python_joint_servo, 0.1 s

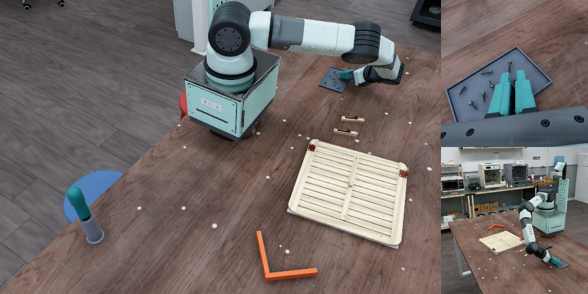R joints -25 90 41 62 9 60 56, 245 463 23, -75 37 -55, 44 90 0, 10. Camera 485 -837 903, -37 57 -73, 84 54 0
arm.servo_j([-0.432, 1.575, 0.710, 1.090, 0.160, 1.046, 0.980])
arm.gripper.move(0.010)

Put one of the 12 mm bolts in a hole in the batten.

arm.servo_j([-0.434, 1.582, 0.708, 1.084, 0.159, 1.046, 0.977])
